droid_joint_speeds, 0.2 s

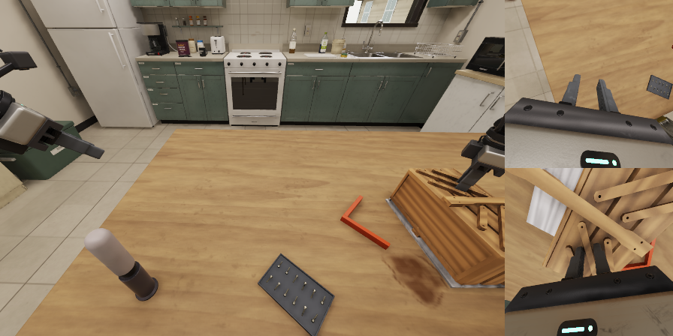R joints 88 62 -85 51 -93 92 123, 488 -548 154, 0 0 -100, -72 69 0, 19. L joints 85 87 -64 116 -81 74 1, 429 335 290, 49 -29 -82, -50 -86 0, 32. Torso joints 364. Base. Camera 126 2 489, 78 2 -62, 2 -100 0

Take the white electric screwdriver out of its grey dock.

[0.07, 0.00, 0.01, 0.00, -0.02, 0.08, 0.00, 0.77, 0.00, 0.00, 0.00, 0.00, 0.00, 0.00, 0.00, 0.71, 0.000, 0.000, 0.000, 0.00]
